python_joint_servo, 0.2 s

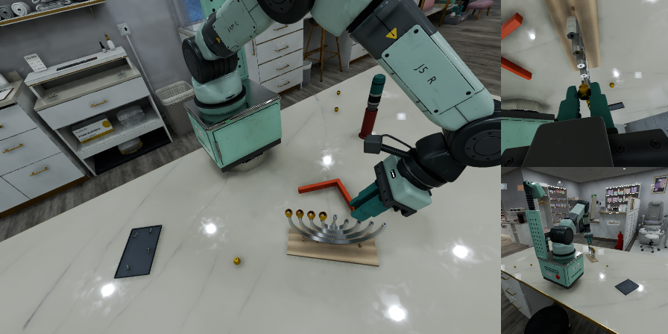R joints -4 58 17 77 -30 78 -15, 488 30 921, -36 -38 -85, 73 -69 0, 17. Camera 637 -253 1330, -67 29 -68, 51 84 -15
arm.servo_j([-0.078, 1.010, 0.293, 1.351, -0.519, 1.354, -0.256])
arm.gripper.move(0.017)

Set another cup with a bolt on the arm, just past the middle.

arm.servo_j([-0.063, 0.998, 0.287, 1.402, -0.526, 1.315, -0.250])
arm.gripper.move(0.014)
